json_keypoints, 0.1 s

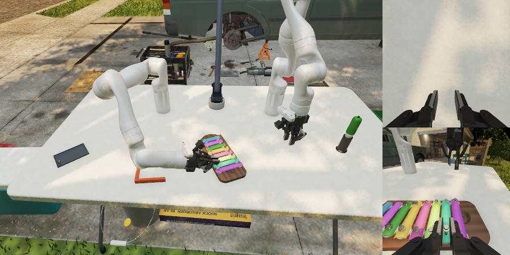R 524 -15 58, -37 85 -37, 92 40 1, 11. L 420 320 111, 0 0 -100, -91 -41 0, 30. Camera 1209 -29 790, -78 -9 -62, -9 100 -3
{"right": {"points": [568.6, -117.4, 102.5, 510.3, -21.1, 58.2, 538.3, -8.9, 58.5]}, "left": {"points": [420.1, 320.1, 230.6, 397.4, 309.4, 110.6, 443.0, 329.6, 110.5]}}

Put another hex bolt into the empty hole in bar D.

{"right": {"points": [568.3, -117.4, 101.6, 514.6, -19.2, 57.1, 533.8, -10.8, 57.3]}, "left": {"points": [420.1, 320.2, 230.6, 397.4, 309.5, 110.6, 443.0, 329.7, 110.6]}}
